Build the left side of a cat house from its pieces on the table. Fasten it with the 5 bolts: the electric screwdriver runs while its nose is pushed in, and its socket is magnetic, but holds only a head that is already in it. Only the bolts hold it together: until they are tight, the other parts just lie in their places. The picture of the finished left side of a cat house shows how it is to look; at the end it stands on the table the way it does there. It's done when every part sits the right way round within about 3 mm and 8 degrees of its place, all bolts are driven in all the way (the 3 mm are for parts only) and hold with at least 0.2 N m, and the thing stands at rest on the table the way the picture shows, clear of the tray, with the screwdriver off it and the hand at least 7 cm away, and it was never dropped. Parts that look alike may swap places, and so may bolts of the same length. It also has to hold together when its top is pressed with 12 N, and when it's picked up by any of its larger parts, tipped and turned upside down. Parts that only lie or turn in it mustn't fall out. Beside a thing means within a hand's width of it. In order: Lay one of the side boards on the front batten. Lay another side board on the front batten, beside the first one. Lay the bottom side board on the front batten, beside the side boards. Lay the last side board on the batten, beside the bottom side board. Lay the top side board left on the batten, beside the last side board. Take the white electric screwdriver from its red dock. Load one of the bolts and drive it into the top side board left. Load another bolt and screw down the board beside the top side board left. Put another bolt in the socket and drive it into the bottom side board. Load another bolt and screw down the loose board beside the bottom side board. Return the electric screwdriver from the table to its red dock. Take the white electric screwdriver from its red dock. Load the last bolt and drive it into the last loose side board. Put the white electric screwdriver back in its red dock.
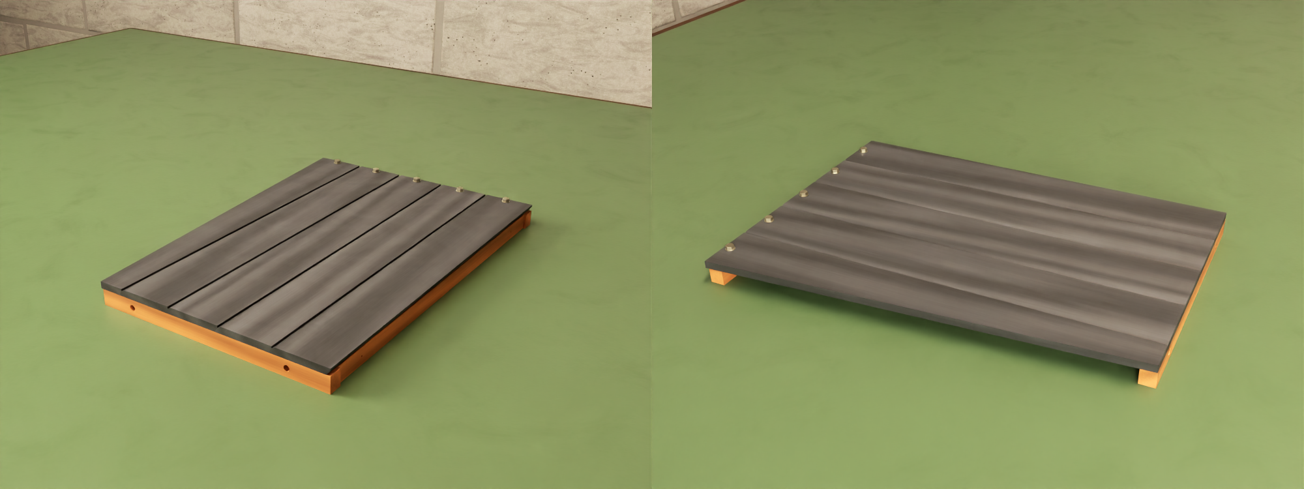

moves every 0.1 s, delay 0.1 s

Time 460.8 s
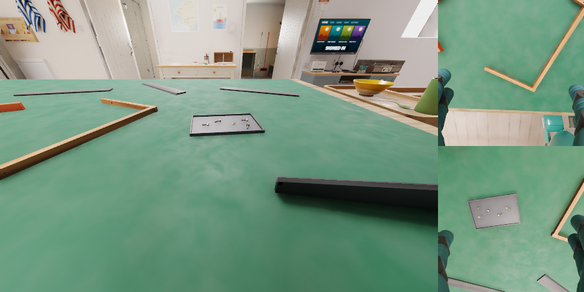C532 R490475314500600500400500499126t500425646i512574647m488574647e557449309 L404467312500600500600500500126t500575645i512426647m488426647e368434252

hold
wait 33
R501500500 L499501500500499500500t500496500i500504500m500504500
R508501499e510496500 L493505501500497500500t500488500i500512500m500512500
R517502499e522491498 L485511503500494500500t500488500i500512500m500512500e497502493
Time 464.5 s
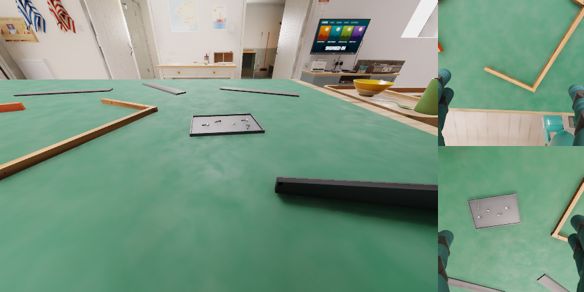C532 R490476314500600500400500499126t500425646i512574647m488574647e559449309 L403468312500600500600500502126t500573646i512429647m488429647e367436251

R528503498e534488496 L476517505500491501500t500490500i500511500m500511500
R536503496e544483492 L470521508500488501500t500493500i500511500m500511500e496500489
R544509496e552484487 L464528509499485501500t500494500i500511500m500511500
R548506497e555477481 L460527510500484501500t500495500i500511500m500511500
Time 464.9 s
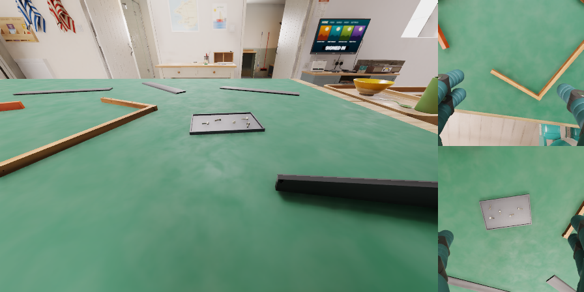C533 R503478313500600501400500499126t500425646i512574647m488574647e577443305 L392477315499600499599501517098t500559646i512444647m488444647e365437247

R549509496e552486478 L458530508500483501500t500494500i500511500m500511500e497504493
R547508496 L458528508501483501500t500493500i500511500m500511500
R548511496 L458531508500483501500t500492500i500511500m500511500
R548506497 L458526511500483502500t500491500i500512500m500512500
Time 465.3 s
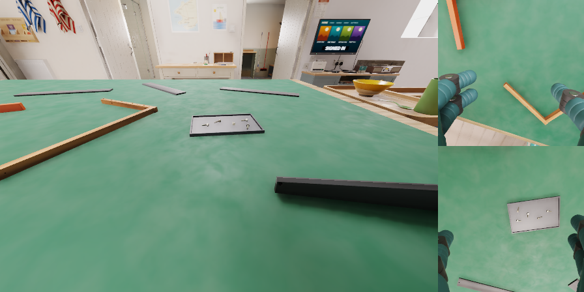C532 R524481311500600501400500499126t500425646i512574647m488574647e598440296 L374489318499600499591502541077t500552646i512457647m488457647e365438245

R549510496e543503470 L458530510499484502500t500491500i500511500m500511500
R549509495 L458529510500484501500t500491500i500505500m500505500
R549508495 L462525508501485501500t500491500i500504500m500504500
R549508496 L468521507500488502500t500489500
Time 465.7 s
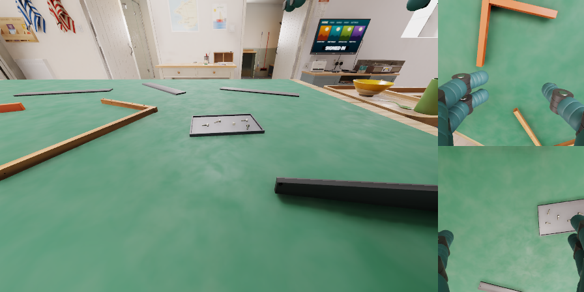C532 R546485309499600501400499499126t500425646i512574647m488574647e617442281 L356501322498600497578503562056t500541646i512468647m488468647e365441250

R549507496 L477515505500491502500t500498499i500504499m500504499
R549506496 L485511504500494501500t500493498i500508498m500508498
R550506496 L492506502t500488497i500511498m500511498
R550506496 Lt500487497i500510498m500510498
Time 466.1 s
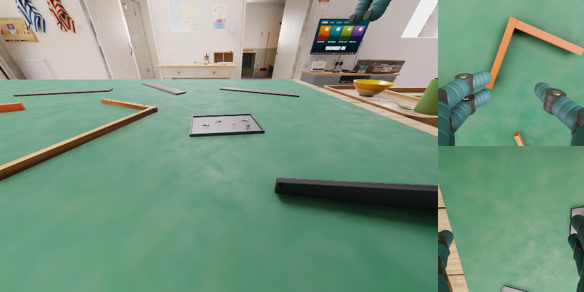C532 R567488307500600500400500499126t500425646i512574647m488574647e629441262 L347507324497600496570505571042t500533645i512473646m488473646e366444254

R550506497 Lt500501501i500495501m500495501
R548505497
R543504498
R536504498
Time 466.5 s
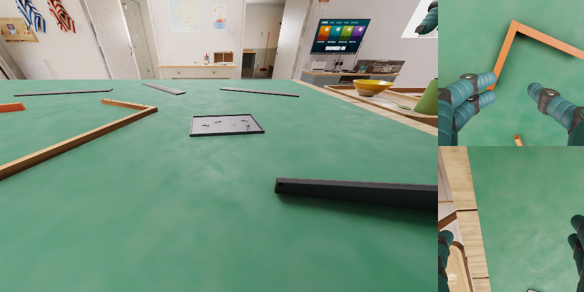C532 R589491306500600500400500499126t500425646i512574647m488574647e634437245 L346508324497600497570505571040t500530645i512473646m488473646e366444254

R526504498
R516504498
R508502499
hold
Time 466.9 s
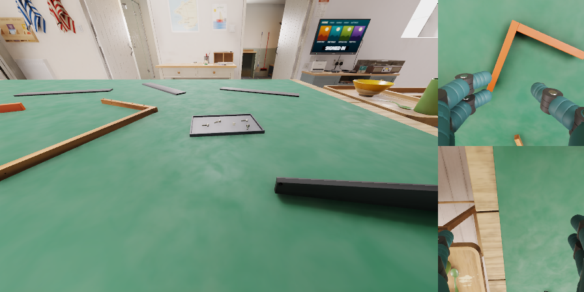C532 R599492305500600500400500499126t500425646i512574647m488574647e634435239 L346508324497600497570505571043t500531645i512471646m488471646e366444254

hold
hold
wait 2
B500501500
B499504500
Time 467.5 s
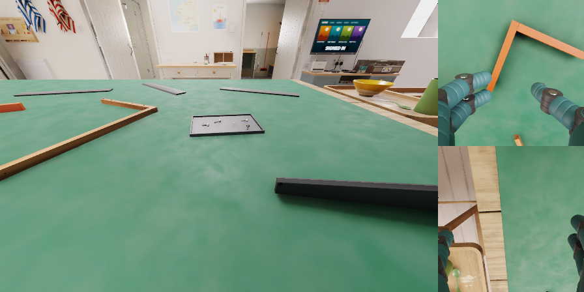C532 R599492305500600500400500499126t500425646i512574647m488574647e634435239 L346508324497600497570505571043t500531645i512471646m488471646e366444254

B498508500
B497513500
B497517500
B496520500
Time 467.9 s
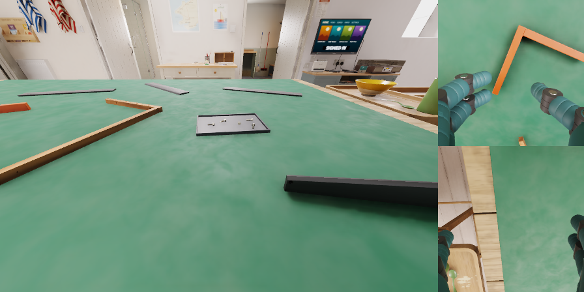C533 R598494305500600500400500499126t500425646i512574647m488574647e634437239 L346509325497600497570505571043t500531645i512471646m488471646e365446254

B495523500
B494526500
B494529500
B493532500
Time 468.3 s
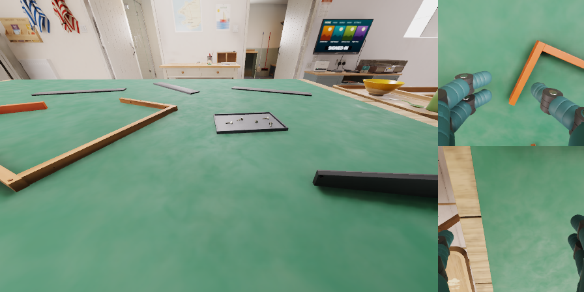C533 R596492302500600500400500499126t500425646i512574647m488574647e631435236 L344508322497600497570505571043t500531645i512471646m488471646e363444251

B493534500
B492535501
B492536501
B492538500
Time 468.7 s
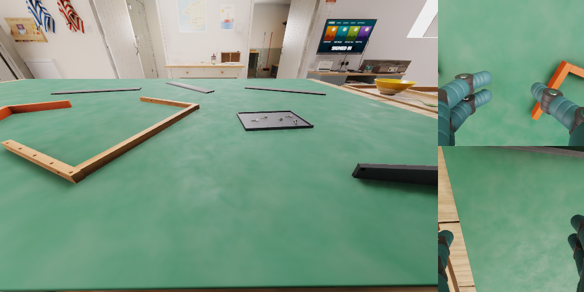C532 R596494305500600500400500499126t500425646i512574647m488574647e632437239 L344510323497600497570505571043t500531645i512471646m488471646e363446253

B492539500
B491539500
B492538500
B492537500
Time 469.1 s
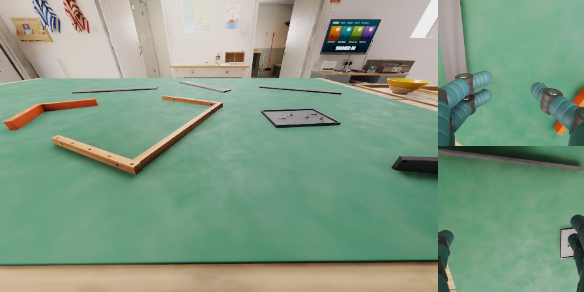C533 R595493305500600500400500499126t500425646i512574647m488574647e631437239 L342509324497600497570505571043t500531645i512471646m488471646e362445254

B492536500
B492534500
R500500500 B493533500
B494531500
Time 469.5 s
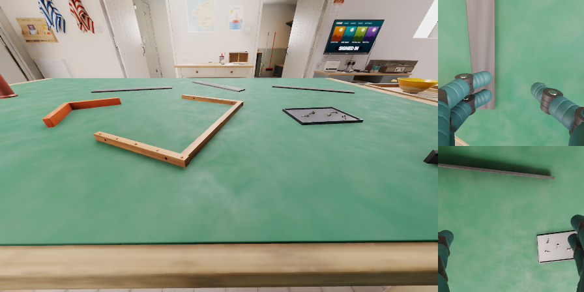C533 R592492302500600500400500499126t500425646i512574647m488574647e627435236 L340507322497600497570505571043t500531645i512471646m488471646e359443252

B494528500
B494525500
B495521500
B496518500
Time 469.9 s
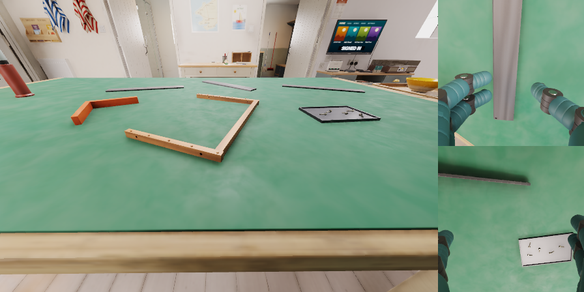C534 R599492303500600500400500500126t500425646i512574647m488574647e634435237 L347507323497600497570505571043t500531645i512471646m488471646e366443253

B497514501
B498511501
B499507500
hold
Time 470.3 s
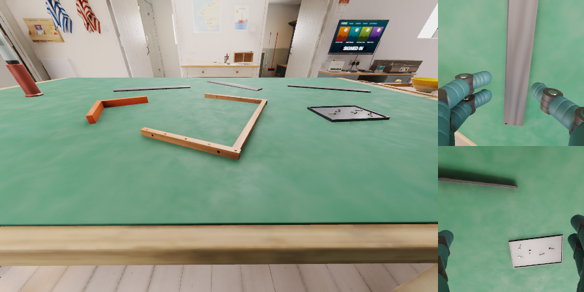C533 R597493304500600500400500501126t500425646i512574647m488574647e632437238 L345509328497600497571505570043t500531645i512471646m488471646e364445258

hold
hold
hold
hold
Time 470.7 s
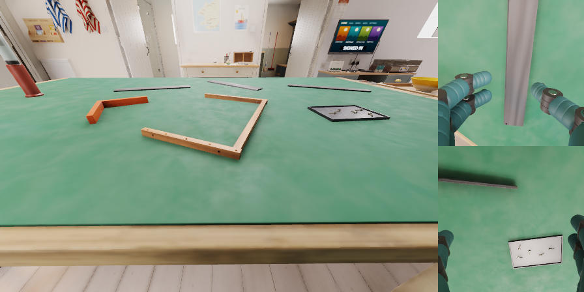C533 R598494304500600500400500500126t500425646i512574647m488574647e633437238 L346510327497600497571505570043t500531645i512471646m488471646e365446256

hold
hold
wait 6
L500503500
L499508501
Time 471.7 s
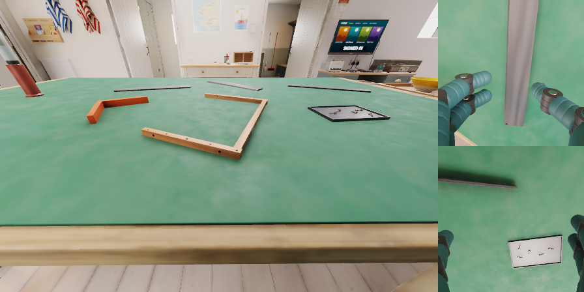C533 R599494304500600500400500500126t500425646i512574647m488574647e633437238 L346510327497600497571505570043t500531645i512471646m488471646e365446256

L499516502
L500523503
L500526503
L500525502
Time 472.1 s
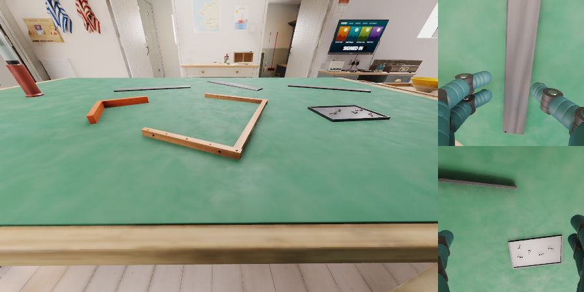C533 R599494304500600500400500500126t500425646i512574647m488574647e633437238 L346518328497600496571505570043t500531645i512471646m488471646e365448258

L500521500
L500515500
L500508501
L500503500
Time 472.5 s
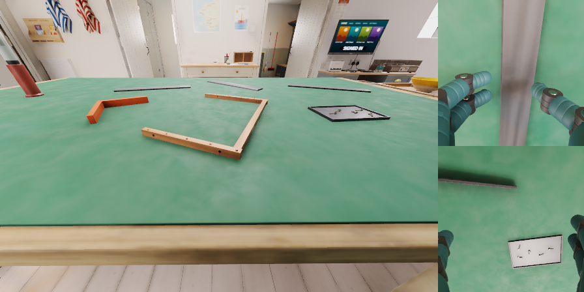C533 R599494304500600500400500500126t500425646i512574647m488574647e633437238 L346526328497600496571505570043t500531645i512471646m488471646e365451259

hold
hold
hold
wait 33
L499502500
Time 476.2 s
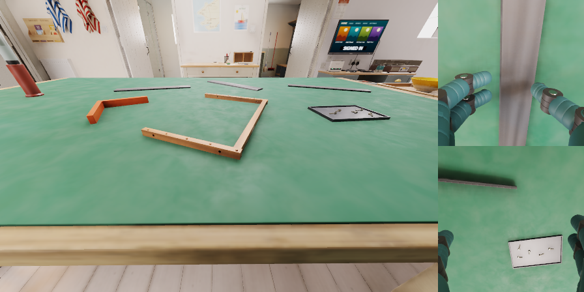C533 R599494304500600500400500500126t500425646i512574647m488574647e633437238 L346526328497600497571505570043t500531645i512471646m488471646e365451259

L498503499
L498504499
L499504499
L499505499
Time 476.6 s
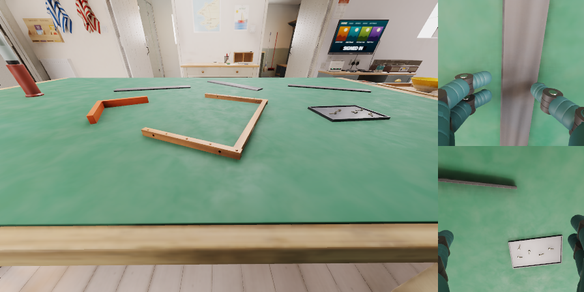C533 R599494304500600500400500500126t500425646i512574647m488574647e633437238 L346527328497600497571505570043t500531645i512471646m488471646e365451259

L499505499
L500505499
L501505500
L501505500
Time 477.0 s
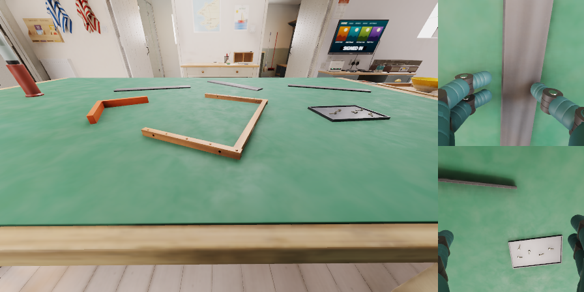C533 R599494304500600500400500500126t500425646i512574647m488574647e633437238 L346530327497600497571505570043t500531645i512471646m488471646e365452259

L500505500
L500500500
hold
hold
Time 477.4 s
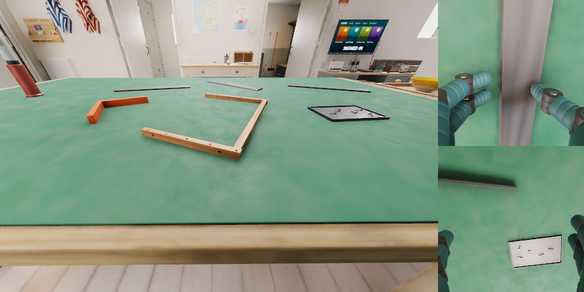C533 R598494304500600500400500500126t500425646i512574647m488574647e633437238 L346530328497600497571504570043t500531645i512471646m488471646e365452260

L500500500
hold
hold
Lt500500501
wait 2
L500501499
L500503499
L501504500
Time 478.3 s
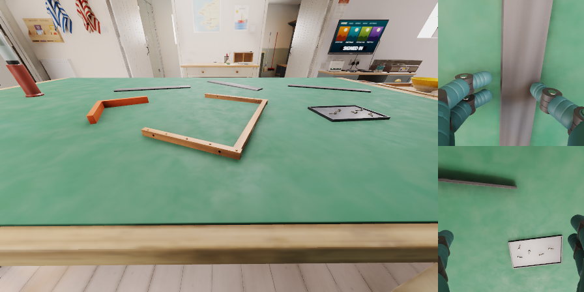C533 R599494304500600500400500500126t500425646i512574647m488574647e633437238 L346530327497600497571504570043t500531646i512471646m488471646e365452259

L502504501500500500500
L502504502
L502503502
L502503502t500501499
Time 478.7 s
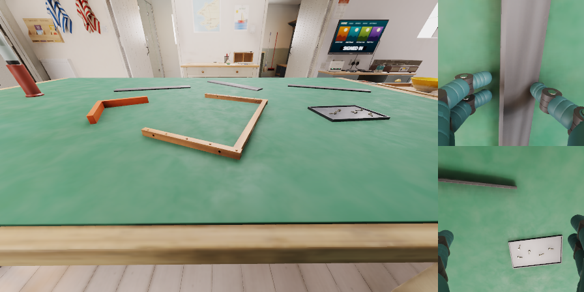C533 R599494304500600500400500500126t500425646i512574647m488574647e633437238 L347531328497600497571504570043t500530646i512471646m488471646e365452260

L502503502t500498499i500502500m500502500
L503503502500500500500t500497499
L503503502501500499500t500497500
L502503502t500498500i500502500m500502500
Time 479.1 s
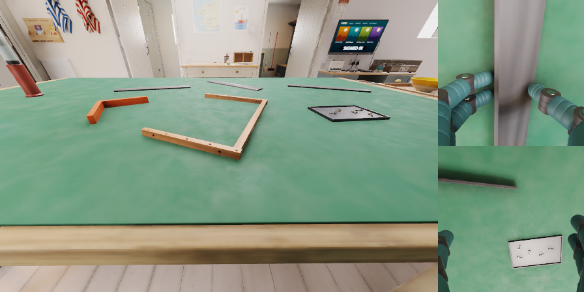C533 R599494304500600500400500500126t500425646i512574647m488574647e633437238 L348531329498600498571503571037t500526644i512472646m488472646e365452260

L502503502501500499500t500499501
L502502502t500499501i500502500m500502500
L503501502499500500500
L503499503498500501500t500499500i500502500m500503500
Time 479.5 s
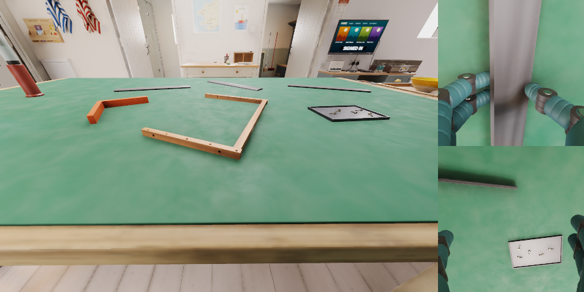C533 R598494304500600500400500500126t500425646i512574647m488574647e633437238 L348531330499600499571502571032t500523645i512474646m488474646e365452260

L502496502498500502500t500499500i500502500m500503500
L501495502i500502500
L501495501i500502500
L501495501t500498500i500502500m500502500
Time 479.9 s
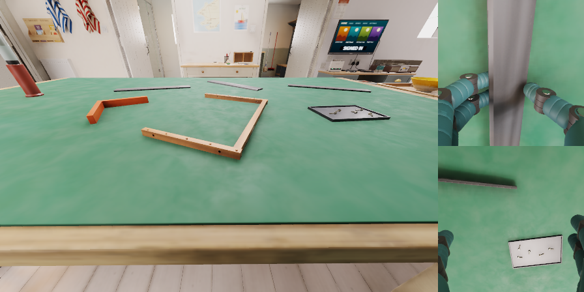C533 R599494304500600500400500500126t500425646i512574647m488574647e633437238 L349529330497600497571504571029t500523645i512476646m488476646e366452261

L501496501
L502497502i500502500
L502497503t500499500m500502500
Lt500499500i500502500
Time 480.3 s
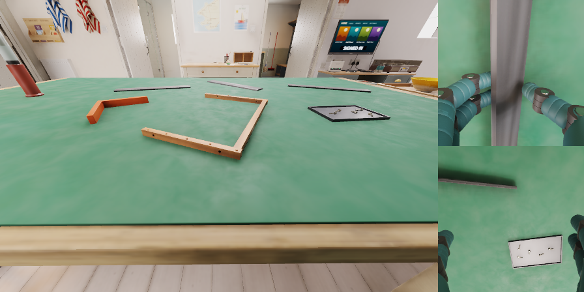C533 R599494304500600500400500500126t500425646i512574647m488574647e633437238 L350528331497600497571504571026t500521645i512478646m488478646e366452262

Lt500498500
Lm500501500
Li500502500m500502500
Lt500499500
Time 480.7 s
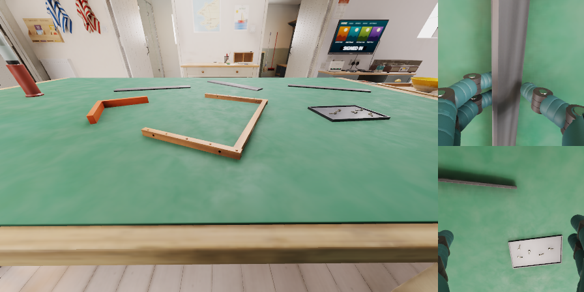C533 R599494304500600500400500500126t500425646i512574647m488574647e633437238 L350528331497600497571504571023t500519644i512479646m488479646e366452262

Lt500499500
Lt500498500i500502500m500502500
L501500500t500495499i500504499m500504499
L502501501t500490496i500509497m500509497
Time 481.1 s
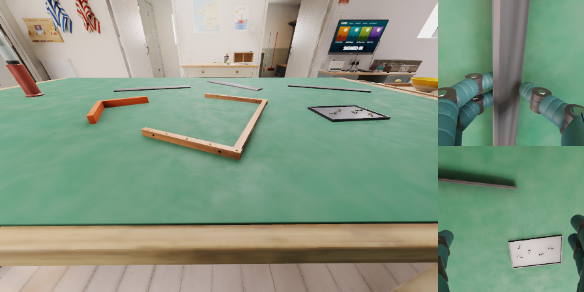C533 R599494304500600500400500500126t500425646i512574647m488574647e633437238 L350528331497600497571504571018t500517644i512482646m488482646e366452262

L501501501500501500500t500486495i500511496m500512496
Li500510497
L500498500t500493497i500507498m500507498
L500494500t500493498
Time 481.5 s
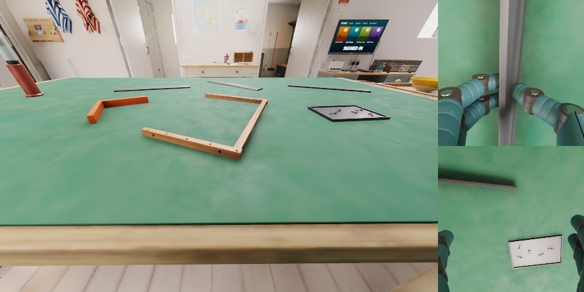C533 R599494304500600500400500500126t500425646i512574647m488574647e633437238 L350528332497600497571504570002t500508641i512489644m488489644e366452262

L500491500i500506499
L501491500t500492497m500506499
L501494500t500491496i500507498
Lm500507498
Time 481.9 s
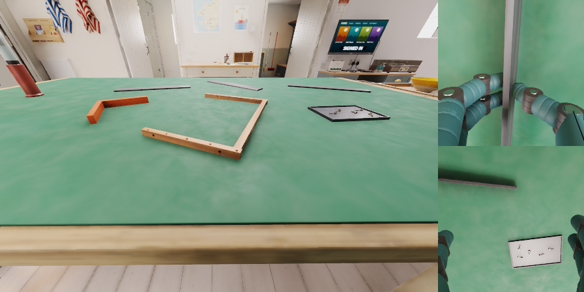C533 R599494304500600500400500500126t500425646i512574647m488574647e633437238 L350524332497600497571504570001t500508642i512490645m488490645e366451261

Lt500490496i500508497m500508497
hold
hold
hold
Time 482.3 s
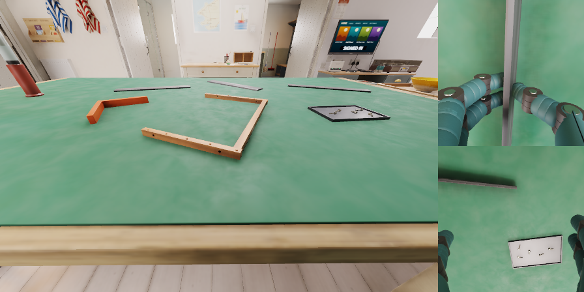C533 R599494304500600500400500500126t500425646i512574647m488574647e633437238 L350524332497600497571504570001t500508643i512490645m488490645e366451261

Lt500489495m500508497
hold
Li500509497
Lm500509497
hold
L500494500
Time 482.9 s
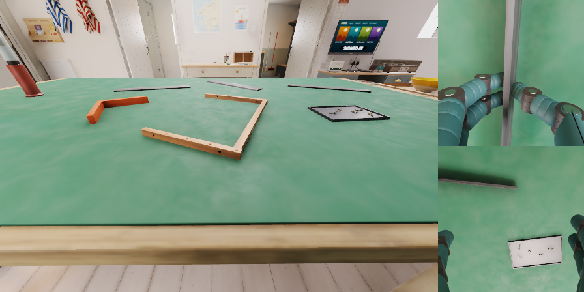C533 R599494304500600500400500500126t500425646i512574647m488574647e633437238 L350524332497600497571504570000t500508643i512490645m488490645e366451261

L501485500
L507477500500501500500
L516472500500503501500
L530478501500506502500t500488494
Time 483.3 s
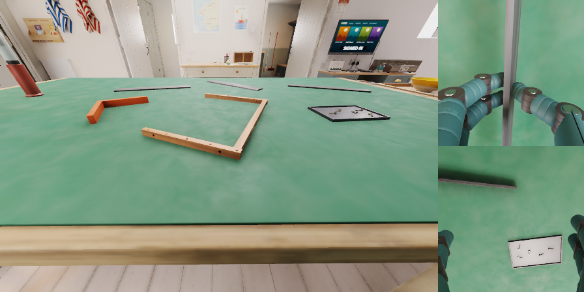C533 R599494304500600500400500500126t500425646i512574647m488574647e633437238 L354515332496600497573505568000t500508643i512490645m488490645e366448260

L543489501499509502500
L550496501499511503500
L551498501499511503500
L552498501499511502500
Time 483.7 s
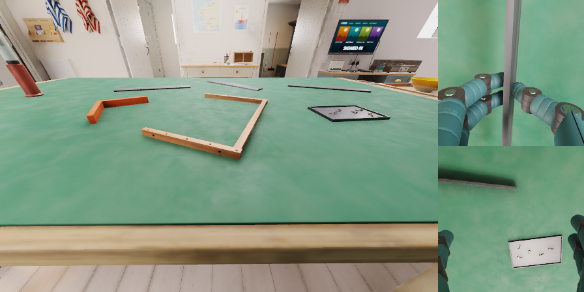C533 R599494304500600500400500500126t500425646i512574647m488574647e633437238 L374512332491600497582509557000t500508643i512490645m488490645e366447260

L552498501499511502500e507497513
L552498502499511503500
L553498502499510503500
L553499501499510502500
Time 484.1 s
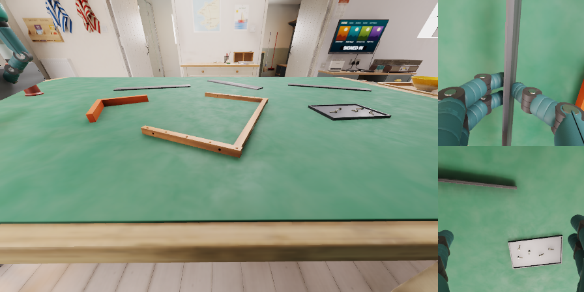C533 R601492306500600500400500500126t500425646i512574647m488574647e636436240 L399509332486599498589513543000t500507643i512490645m488490645e373445267

L552500500499511502500
L552500501500511502500
L553500501500511502500
L552500501499511503500
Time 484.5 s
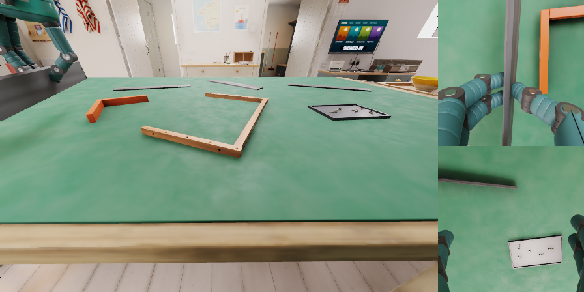C533 R601492306500600500400500500126t500425646i512574647m488574647e636436240 L421510332483598500594517528000t500507643i512490645m488490645e380447278

L552500502499511503500
L552500502499510502500e532500531
L553499502499510502500
L553499502500511503500
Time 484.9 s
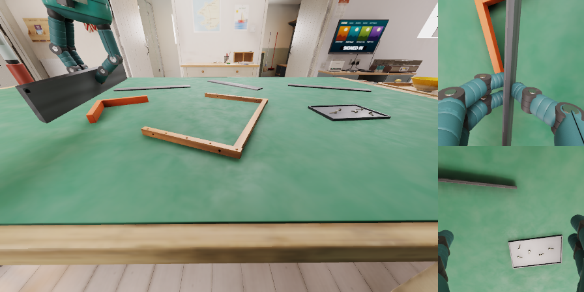C533 R599494304500600500400500500126t500425646i512574647m488574647e633437238 L442511333478598502597521512000t500507643i512490645m488490645e391448292

L553499501500511503500
L551498501500511503500
L550498501499511502500
L550499500499511502500
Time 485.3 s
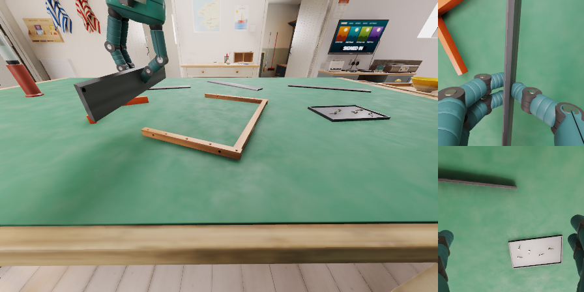C533 R599494304500600500400500500126t500425646i512574647m488574647e633437238 L464510333475597505597526495000t500507643i512490645m488490645e410450303

L551498500500511503500
L551498499500511503500e550497512
L551498499500511502500e551493508
L552499500500511502500e553488504
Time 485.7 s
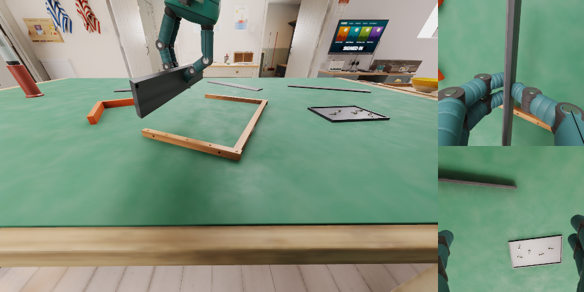C533 R599494304500600500400500500126t500425646i512574647m488574647e633437238 L487510333472595509593530479000t500507643i512490645m488490645e431449308

L552500501500510503500
L549502502500510502500
L545505501500510502500
L533514500500507502500
